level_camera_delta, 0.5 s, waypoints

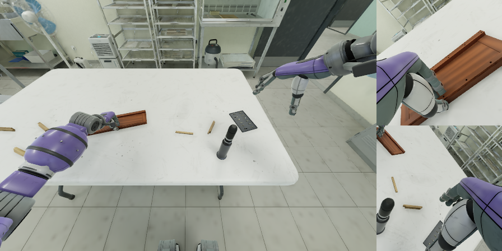R 260 244 304, 0 100 1, -57 0 82, 96, tips 15 -12 123, 21 106 124, 4 106 125, -13 107 122. L -388 528 435, -3 99 13, 19 13 -97, 6, tips 15 -34 124, 20 -56 126, 4 -55 125, -12 -54 122. Base. Head 0 50. Camera 1307, 0 77 64, 100 0 0

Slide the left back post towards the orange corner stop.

R500500500t500500500i500500500m500500500r500500500 L499501511500506500494t499484495i500510496m500503499r500503499
